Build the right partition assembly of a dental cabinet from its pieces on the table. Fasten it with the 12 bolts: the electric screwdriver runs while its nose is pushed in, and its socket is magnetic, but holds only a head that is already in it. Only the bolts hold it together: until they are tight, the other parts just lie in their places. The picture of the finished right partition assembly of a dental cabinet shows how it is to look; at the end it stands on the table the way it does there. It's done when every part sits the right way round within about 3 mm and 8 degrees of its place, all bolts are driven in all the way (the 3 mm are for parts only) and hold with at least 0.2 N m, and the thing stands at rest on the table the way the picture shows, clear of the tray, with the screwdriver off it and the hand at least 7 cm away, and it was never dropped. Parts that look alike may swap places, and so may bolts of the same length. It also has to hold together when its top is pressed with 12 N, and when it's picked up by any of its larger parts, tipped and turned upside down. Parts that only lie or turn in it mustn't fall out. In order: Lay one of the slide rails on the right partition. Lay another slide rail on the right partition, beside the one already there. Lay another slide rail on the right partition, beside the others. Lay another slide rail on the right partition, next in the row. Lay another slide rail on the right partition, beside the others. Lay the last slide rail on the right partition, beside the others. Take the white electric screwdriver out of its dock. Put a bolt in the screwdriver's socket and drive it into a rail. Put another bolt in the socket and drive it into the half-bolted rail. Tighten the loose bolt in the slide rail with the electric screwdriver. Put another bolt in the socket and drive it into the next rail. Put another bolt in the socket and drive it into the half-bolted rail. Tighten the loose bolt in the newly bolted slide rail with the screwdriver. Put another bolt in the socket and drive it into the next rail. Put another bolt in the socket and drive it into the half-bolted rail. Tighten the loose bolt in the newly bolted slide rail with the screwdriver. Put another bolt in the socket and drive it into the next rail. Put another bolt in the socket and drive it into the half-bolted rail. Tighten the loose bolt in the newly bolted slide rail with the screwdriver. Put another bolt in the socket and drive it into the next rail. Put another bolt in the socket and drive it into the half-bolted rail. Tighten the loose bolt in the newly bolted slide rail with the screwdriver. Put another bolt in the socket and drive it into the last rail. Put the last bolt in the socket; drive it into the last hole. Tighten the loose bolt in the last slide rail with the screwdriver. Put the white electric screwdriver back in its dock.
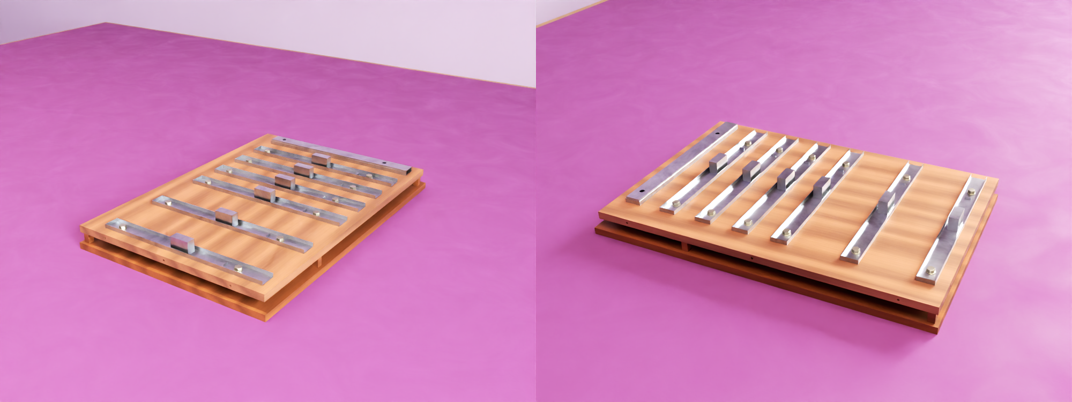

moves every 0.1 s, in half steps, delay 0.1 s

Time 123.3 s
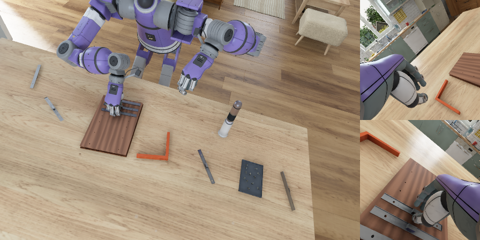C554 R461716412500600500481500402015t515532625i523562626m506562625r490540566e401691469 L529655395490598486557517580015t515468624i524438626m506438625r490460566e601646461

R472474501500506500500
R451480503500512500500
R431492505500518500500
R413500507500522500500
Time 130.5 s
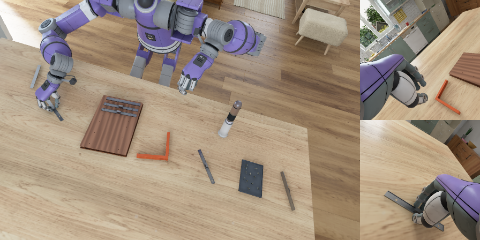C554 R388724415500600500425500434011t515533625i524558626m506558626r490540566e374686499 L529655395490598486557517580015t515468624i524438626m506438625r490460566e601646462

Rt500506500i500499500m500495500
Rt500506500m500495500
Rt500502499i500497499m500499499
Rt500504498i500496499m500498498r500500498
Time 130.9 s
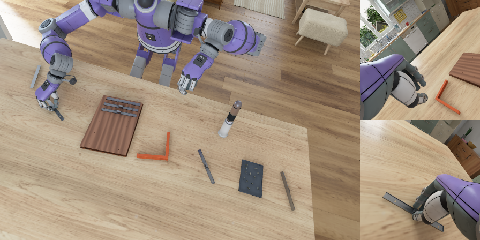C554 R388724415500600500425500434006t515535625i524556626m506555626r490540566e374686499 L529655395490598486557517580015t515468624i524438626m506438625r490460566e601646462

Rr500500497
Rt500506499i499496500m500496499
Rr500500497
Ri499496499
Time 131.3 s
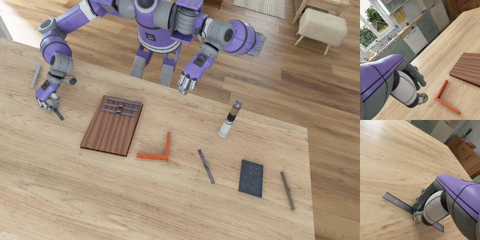C554 R388724415500600500425500434003t515535625i524553626m506555626r490540563e374686499 L529655395490598486557517580015t515468624i524438626m506438625r490460566e601646462

Ri500498499m500497499
Ri500499499
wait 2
Rt500504499m500498499
Rt500501500i500499500m500499500
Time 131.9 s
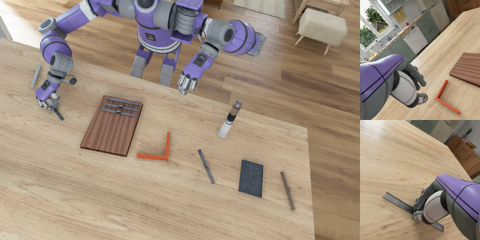C554 R388724415500600500425500434003t515535625i524552625m507555626r490540562e374686499 L529655395490598486557517580015t515468624i524438626m506438625r490460566e601646462

Rt500499500i500501500m500501500
Rt500498500i500502500m500502500
Rt500498500i500503500m500503500
Rt500497500i500503500m500503500
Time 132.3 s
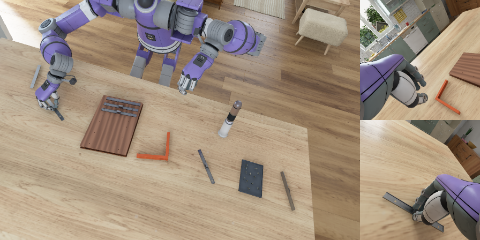C554 R388724415500600500425500434007t515533625i524553625m507557626r490540562e374686499 L529655395490598486557517580015t515468624i524438626m506438625r490460566e601646462

Rt500495500i500509500m500506500r500500501
Rt500497499i500507500r500500503
Rt500500499m500503499
Rr500500503
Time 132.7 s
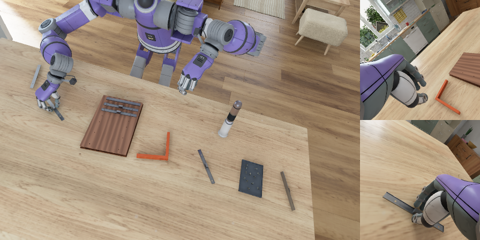C554 R388724415500600500425500434017t515530625i524561625m507562626r490540564e374686499 L529655395490598486557517580015t515468624i524438626m506438625r490460566e601646462

hold
Rt500501500
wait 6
R500502500
R500504500
R500506500
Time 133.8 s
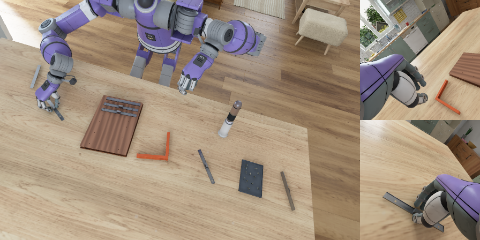C554 R388724415500600500425500434015t515532624i524561625m507562625r490540566e374686499 L529655395490598486557517580015t515468624i524438626m506438625r490460566e601646462

hold
R500500500
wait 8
Rt500503500i500498500m500498500
Rt500505500i500495500m500496500
R500498500m500496500
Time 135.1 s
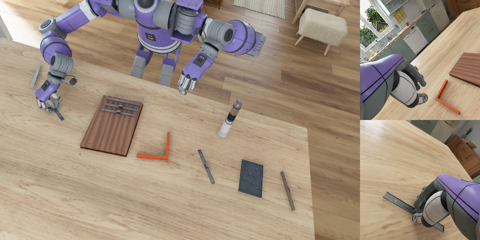C554 R388724415500600500425500434012t515533625i524560625m507561625r490540566e374686499 L529655395490598486557517580015t515468624i524438626m506438625r490460566e601646462

Rt500505500i500495500m500496500
R500500500t500499500i500495500m500496500
Ri500498500m500496500
Ri500500499m500498500
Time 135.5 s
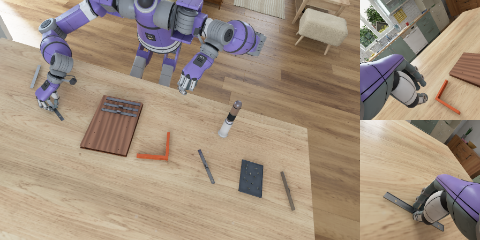C554 R388724415500600500425500434006t515534625i524555626m507556625r490540566e374686499 L529655395490598486557517580015t515468624i524438626m506438625r490460566e601646462

Rt500507498i499498499m500500499
Rr500500498
Rr500500497
Rt501505499
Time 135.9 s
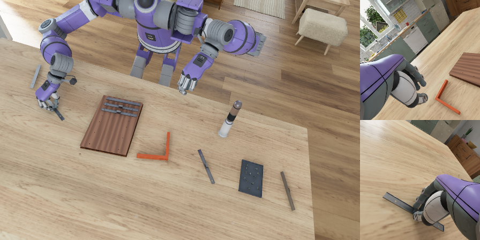C554 R388724415500600500425500434005t515536624i524555626m507557625r490540564e374686499 L529655395490598486557517580015t515468624i524438626m506438625r490460566e601646462

Rr500500498
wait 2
Ri500497499
hold
Rr500501499
Ri499497499
R500498500
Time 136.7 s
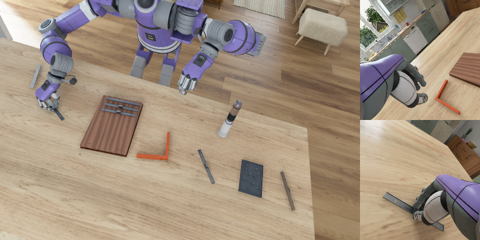C554 R388724415500600500425500434005t515536624i524555625m507557625r490541562e374686499 L529655395490598486557517580015t515468624i524438626m506438625r490460566e601646462

R500492500
R500482500
R509474499500498500500
R520464496500494500500
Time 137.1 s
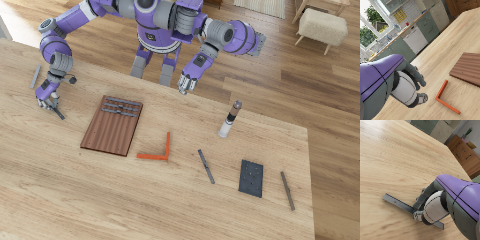C554 R389721415500600500425500433005t515536624i524555626m507557625r490541561e374686499 L529655395490598486557517580015t515468624i524438626m506438625r490460566e601646462

R538458494500490500500
R558458492500484500500t501504499m499499500
R578462488500478500500
R589472485500476500500
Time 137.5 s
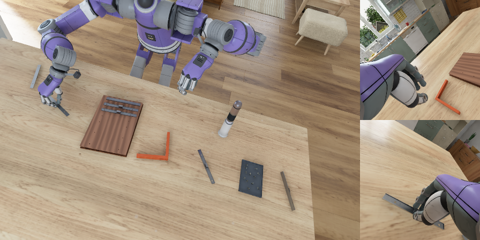C554 R400712413500600500433500426005t515536624i524555626m506557625r490541561e376685493 L529655395490598486557517580015t515468624i524438626m506438625r490460566e601646462

R601482483500472500500e529502451
R601494483500472500500
R603498481501472498500
R601498481501472498500
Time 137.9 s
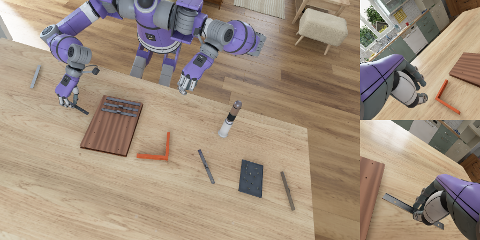C554 R419710410500600500448500415005t515536624i524555626m506557625r490541561e384686482 L529655395490598486557517580015t515468624i524438626m506438625r490460566e601646461

R603500481500470500500e545504454
R604500486500470500500t500504499
R603502488500472500500
R601506489500472500500
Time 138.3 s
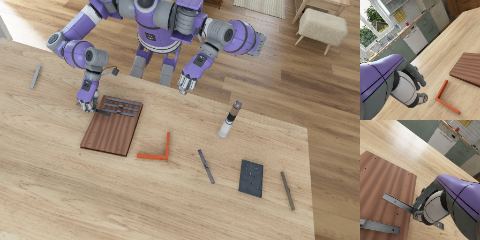C554 R441710406500600501467500405005t515536624i524555625m506557625r490541561e395688472 L529655395490598486557517580015t515468624i524438626m506438625r490460566e601646462

R586510488499476497500t501504499
R565512488499482497500e530502478
R543516491500488500500
R523516495500494500500
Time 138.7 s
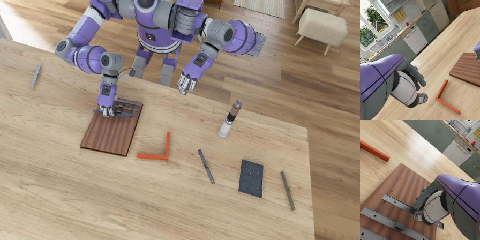C554 R458712404500600500483500401005t515536624i524555625m506557625r490541561e402688467 L529655395490598486557517580015t515468624i524438626m506438625r490460566e601646461

R509516499
R500510500
hold
hold
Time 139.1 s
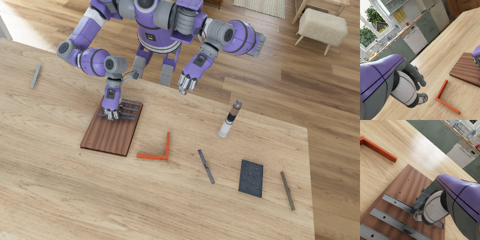C554 R460715404500600500484500401005t515536624i524555625m506557625r490541561e403690467 L529655395490598486557517580015t515468624i524438626m506438625r490460566e601646462

R500500500
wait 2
R500500500500498500500
hold
R500500500
hold
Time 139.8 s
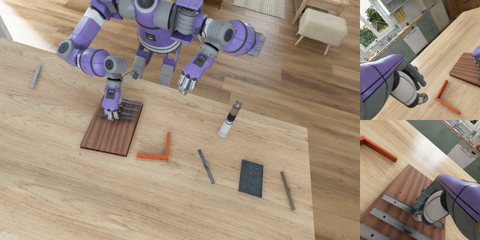C554 R460715404500600500485500401005t515536624i524555625m506557625r490541561e403690467 L529655395490598486557517580015t515468624i524438626m506438625r490460566e601646462

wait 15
R500502500500504500500
R500506500500506500500
R502510501500506500500
R500510500500508500500
R500508500500508500500
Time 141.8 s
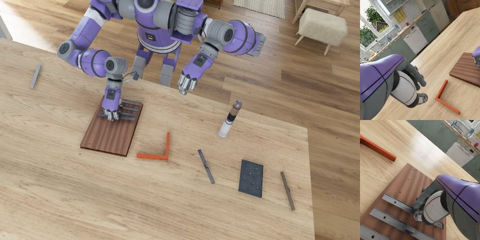C554 R460716404500600500481500402005t515536624i524555625m506557625r490541561e404691467 L529655395490598486557517580015t515468624i524438626m506438625r490460566e601646462

R502508501500506500500
R501506503500504500500
R501504503
R500504500
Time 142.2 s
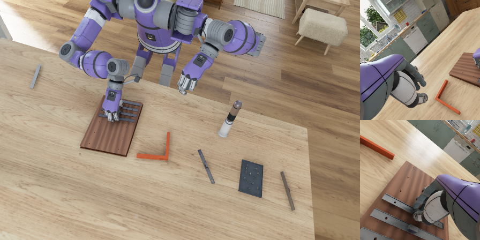C554 R460718404500600500477500403005t515536624i524555625m506557625r490541561e405692467 L529655395490598486557517580015t515468624i524438626m506438625r490460566e601646462

R500504500
hold
R500502500
R500504500
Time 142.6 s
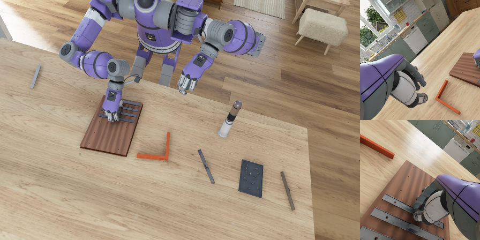C554 R461719404500600500477500403005t515536624i524555625m506557625r490541561e405692467 L529655395490598486557517580015t515468624i524438626m506438625r490460566e601646462

R500500500
hold
hold
hold
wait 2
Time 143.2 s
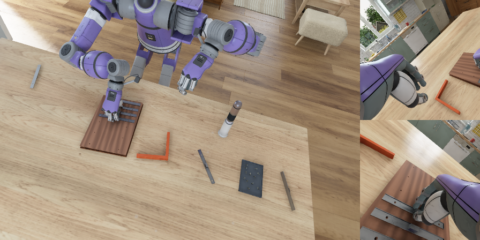C554 R460719404500600500477500403007t515535625i524555626m506558625r490541561e405692467 L529655395490598486557517580015t515468624i524438626m506438625r490460566e601646462

hold
Rt501503499
Rt500501500i500499500
Rt500499500i500501500m500501500
Rt500499500
Rt500498500i500502500m500502500
Rt500498500i500503500m500503500
Rt500497500i500504500m500504500
Ri500505500r500499502
Rr500499503
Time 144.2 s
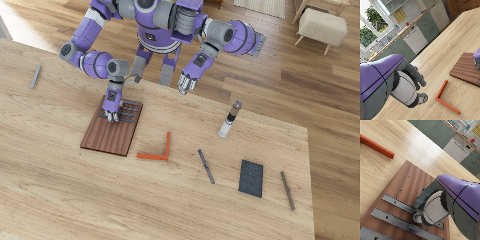C554 R461719404500600500477500403014t514532625i524560625m506562625r490541561e405692467 L529655395490598486557517580015t515468624i524438626m506438625r490460566e601646462

Rr500499504
Rt501500500
Rr500500502
hold
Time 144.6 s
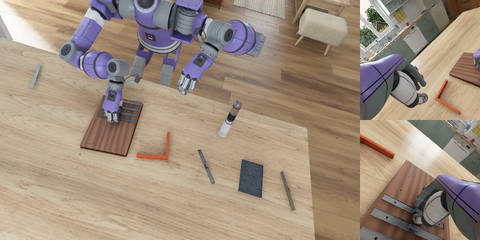C554 R461719404500600500477500403015t515532625i524562626m506562625r490540566e405692467 L529655395490598486557517580015t515468624i524438626m506438625r490460566e601646462

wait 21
R500498500
R500494500
R500486500
R500480500
R500470500
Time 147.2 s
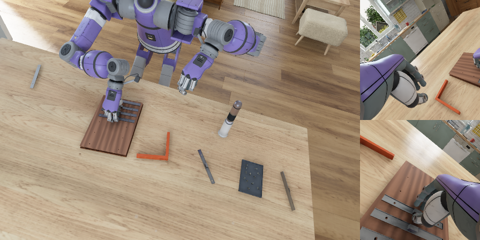C554 R460717404500600500477500403015t515532625i524562626m506562625r490540566e405691467 L529655395490598486557517580015t515468624i524438626m506438625r490460566e601646462

R500462500
R500458500
R500458500
R502468501
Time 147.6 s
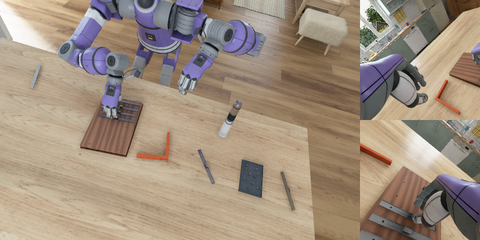C554 R460708404500600500477500403015t515532625i524562626m506562625r490540566e405687464 L529655395490598486557517580015t515468624i524438626m506438625r490460566e601646462

R502480501
R500490500
hold
hold
